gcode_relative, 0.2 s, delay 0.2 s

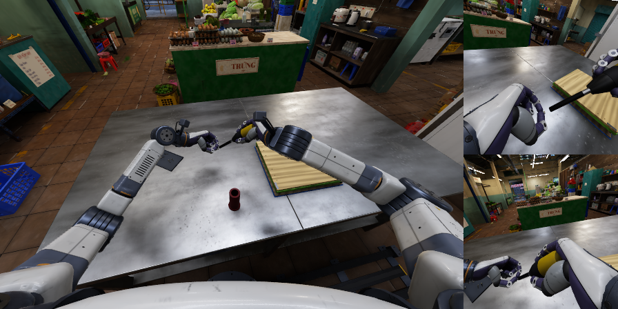R 556 -30 225, 26 67 -69, 96 -23 14, 27, tips 16 24 124, 24 65 125, 6 66 125, -10 43 56, -22 42 51. L 591 62 116, -25 -72 -65, -96 28 5, 0, tips 18 -40 106, 19 -53 107, 7 -44 68, -10 -41 60, -22 -40 55. Base. Head 0 48. Camera 129 0 596, 67 0 -74, 0 -100 0

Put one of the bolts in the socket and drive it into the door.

T1 G91 G1 X0.0 Y0.0 Z0.0 A0.0 B0.0 C0.0 S11.7
T2 G91 G1 X0.0 Y0.0 Z0.0 A0.0 B0.0 C0.0 S0.3
T2 M100 (ring) 0.0 0.6 1.2
T2 M100 (little) 0.3 0.1 1.5
